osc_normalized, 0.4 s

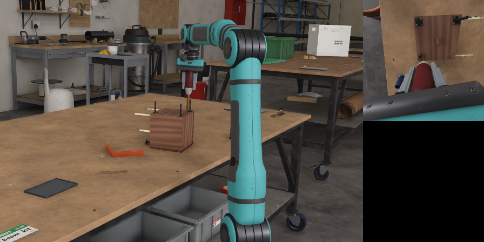R 548 -432 264, 4 -2 -100, 93 37 3, 35. Base. Camera -501 1337 555, 51 -83 -21, -85 -53 3

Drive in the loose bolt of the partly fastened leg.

[0.009, -0.002, 0.003, 0.009, 0.022, 0.015, 1.00, 0.000, 0.000, 0.000]
